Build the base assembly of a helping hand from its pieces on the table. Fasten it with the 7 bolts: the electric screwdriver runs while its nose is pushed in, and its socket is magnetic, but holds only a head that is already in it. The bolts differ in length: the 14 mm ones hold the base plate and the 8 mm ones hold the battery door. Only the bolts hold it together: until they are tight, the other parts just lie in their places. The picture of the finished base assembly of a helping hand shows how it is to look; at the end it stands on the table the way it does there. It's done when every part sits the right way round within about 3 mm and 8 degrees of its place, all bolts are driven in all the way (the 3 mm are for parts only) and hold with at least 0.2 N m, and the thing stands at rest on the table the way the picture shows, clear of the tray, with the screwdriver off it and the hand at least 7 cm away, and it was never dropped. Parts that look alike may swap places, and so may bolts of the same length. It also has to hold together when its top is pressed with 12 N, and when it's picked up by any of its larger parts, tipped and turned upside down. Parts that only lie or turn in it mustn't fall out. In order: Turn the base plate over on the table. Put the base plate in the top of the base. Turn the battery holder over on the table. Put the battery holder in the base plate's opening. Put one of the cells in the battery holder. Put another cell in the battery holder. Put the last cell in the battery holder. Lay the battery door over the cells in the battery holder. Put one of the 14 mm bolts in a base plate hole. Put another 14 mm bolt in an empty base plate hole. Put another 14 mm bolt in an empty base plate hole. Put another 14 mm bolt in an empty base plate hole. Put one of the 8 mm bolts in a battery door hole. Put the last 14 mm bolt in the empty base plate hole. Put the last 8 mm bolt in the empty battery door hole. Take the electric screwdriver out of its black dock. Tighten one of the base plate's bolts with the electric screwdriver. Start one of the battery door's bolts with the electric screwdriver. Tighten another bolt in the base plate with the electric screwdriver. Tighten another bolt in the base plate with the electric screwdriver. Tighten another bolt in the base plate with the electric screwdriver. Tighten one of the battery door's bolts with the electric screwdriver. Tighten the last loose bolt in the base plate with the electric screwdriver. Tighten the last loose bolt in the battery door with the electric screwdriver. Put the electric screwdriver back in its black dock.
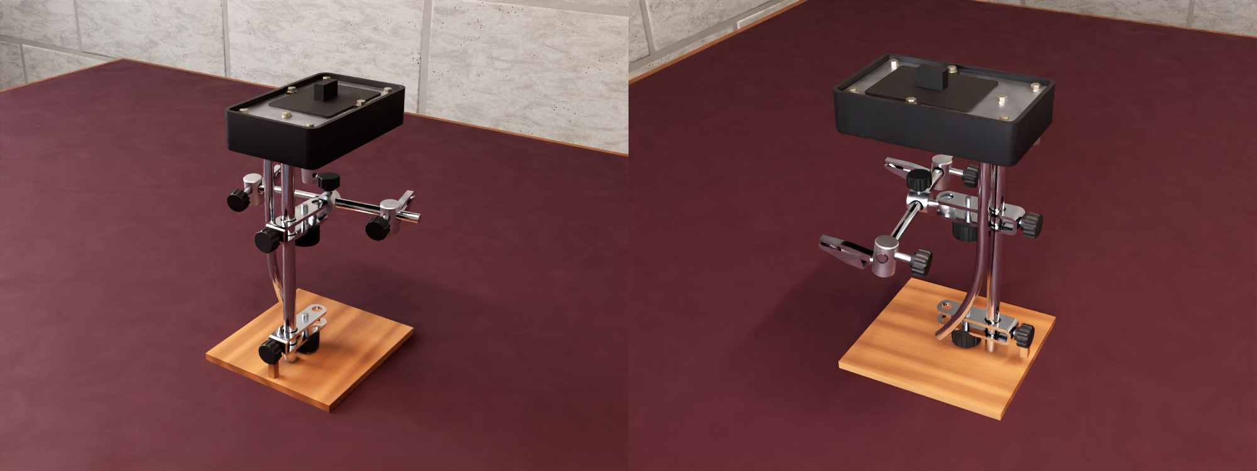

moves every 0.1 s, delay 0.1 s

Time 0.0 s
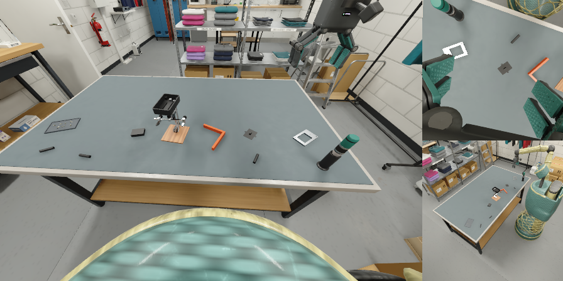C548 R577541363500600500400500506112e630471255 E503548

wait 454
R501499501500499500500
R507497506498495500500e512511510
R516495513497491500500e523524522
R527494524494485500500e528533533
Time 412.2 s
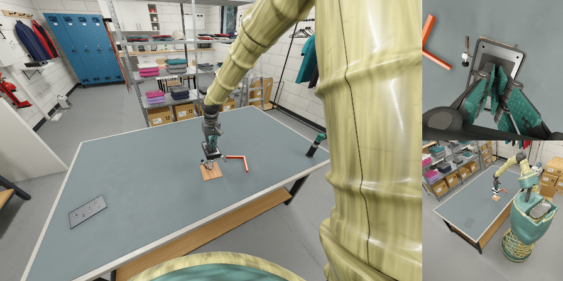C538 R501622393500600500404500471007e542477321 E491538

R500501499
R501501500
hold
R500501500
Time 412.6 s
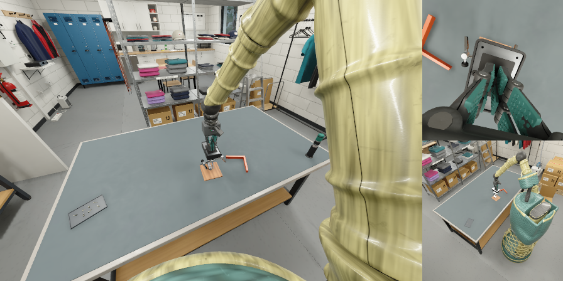C538 R501622393500600500404500471007e542477322 E491538

R499501500
hold
hold
R500501499
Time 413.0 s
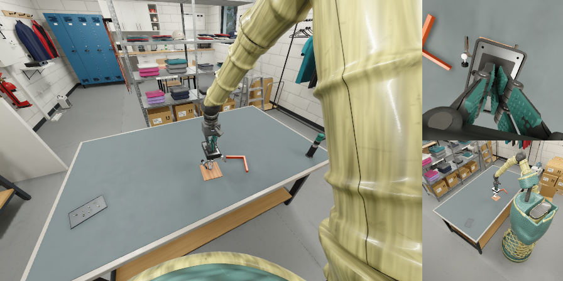C538 R501623393500600500404500471007e541477322 E491538

hold
R500501500
hold
R500501500
hold
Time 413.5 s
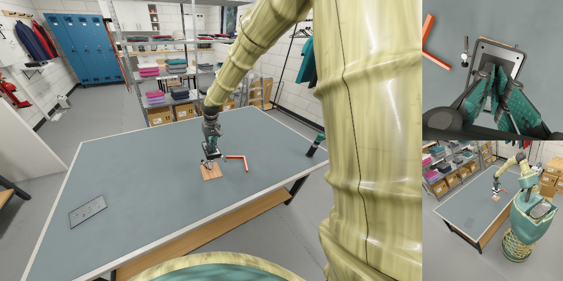C538 R501623393500600501404500471007e541477322 E491538

hold
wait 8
Re479498493
hold
hold
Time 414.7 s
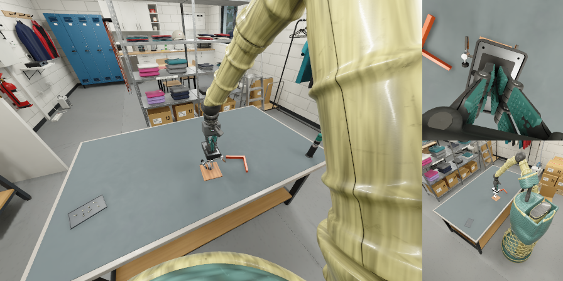C538 R501623393500600500404500471007e538477320 E491538

hold
hold
hold
hold
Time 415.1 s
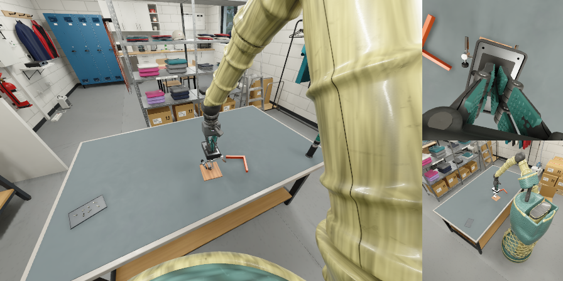C538 R501623393500600500404500471007e536477320 E491538

hold
hold
hold
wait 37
R500501500500500500515
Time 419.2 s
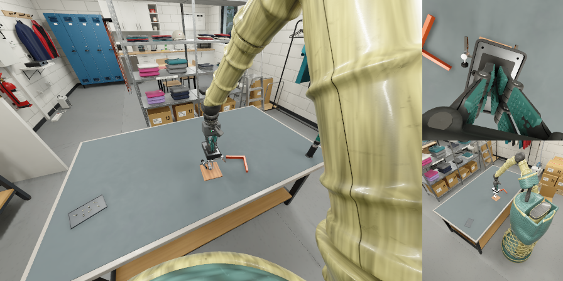C538 R501623393500600500404500471007e536477320 E491538

R500501500500500500510
hold
hold
hold
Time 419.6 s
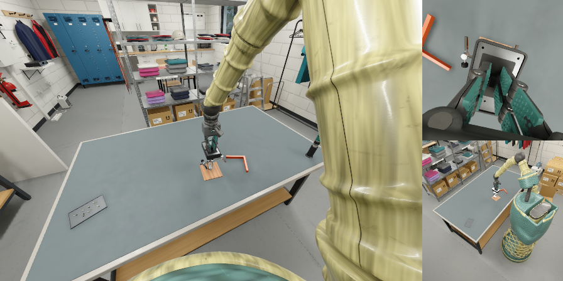C538 R501623393500600500404500471017e536477320 E491538

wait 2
R499499500
R499498500500500500511
R500494500
R500489500500500500540
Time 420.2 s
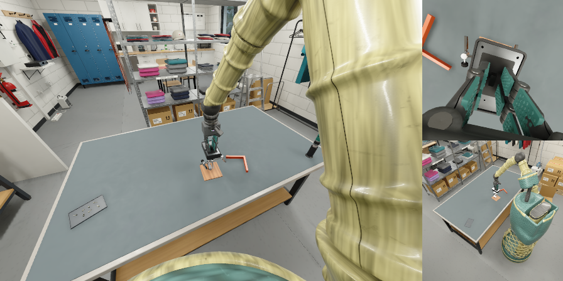C538 R501622393500600500404500471029e536477320 E491538

R500486499500500500540
R500486499500500500535
R500491500
R500497500
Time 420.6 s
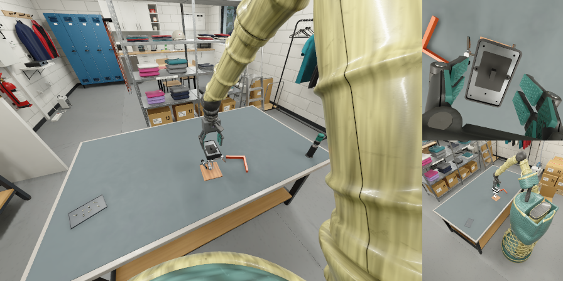C538 R501617393500600500404500471080e537474317 E491538

hold
hold
Re492499498
hold
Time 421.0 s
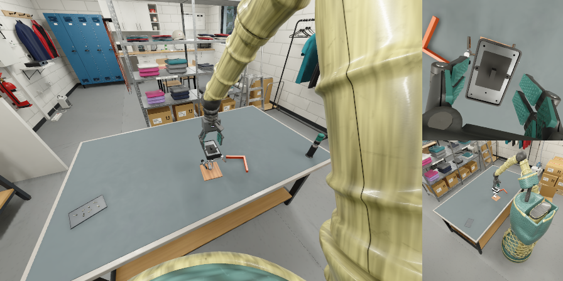C538 R501617393500600500404500471080e536474316 E491538

hold
hold
hold
hold
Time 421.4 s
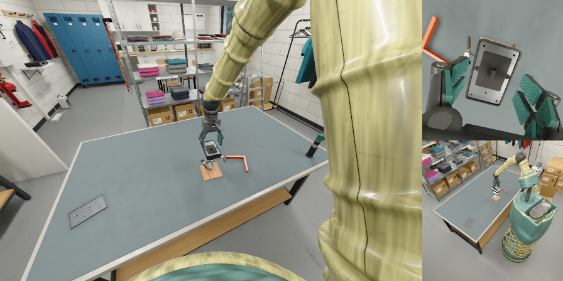C538 R501617393500600500404500471080e536474316 E491538

hold
hold
hold
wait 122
R503496500
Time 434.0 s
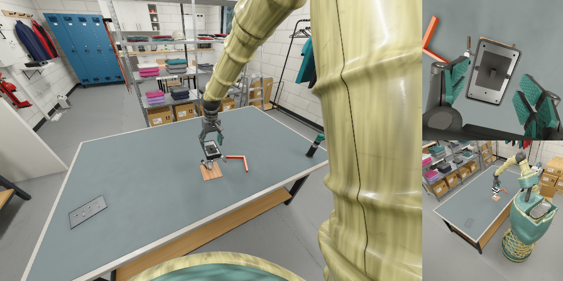C538 R501617393500600500404500471080e536474316 E491538

R508490501
R517486502
R526485503
R525488503
